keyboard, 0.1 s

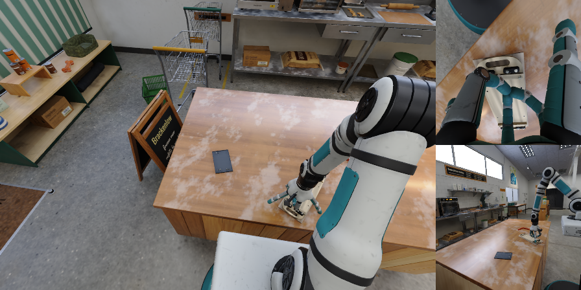R 345 838 343, 3 100 -3, 23 2 97, 0, tips 0 -7 125, 106 -35 135, 6 6 127, -6 6 127, -107 -35 134. Base. Camera 900, 0 78 62, 100 0 0

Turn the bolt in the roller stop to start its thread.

> a1 f2 w2 q11 z16
